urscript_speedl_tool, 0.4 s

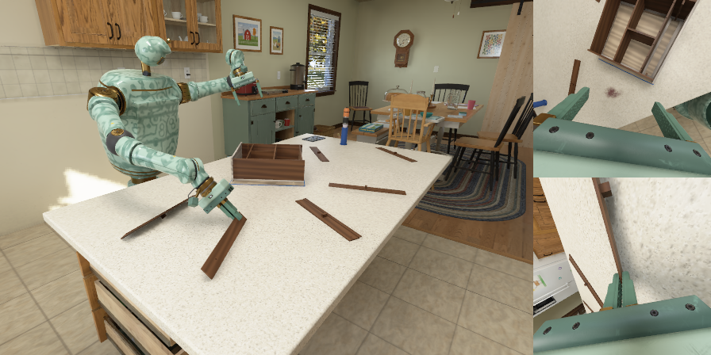R -94 454 851, 69 71 -14, -70 70 14, 3. L -83 155 1533, 35 93 -15, -94 33 -13, 110. Base. Camera 1240, 0 35 94, 100 0 0

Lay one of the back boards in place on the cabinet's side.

speedl(in_tool([0.001, -0.017, -0.018, 0.02, -0.01, 0.01]), a=5) # right
rq_move(255) # right
speedl(in_tool([0.059, 0.065, 0.024, -0.13, 0.16, 0.00]), a=5) # left
rq_move(0) # left
set_base([0.000, 0.000, 0.000])
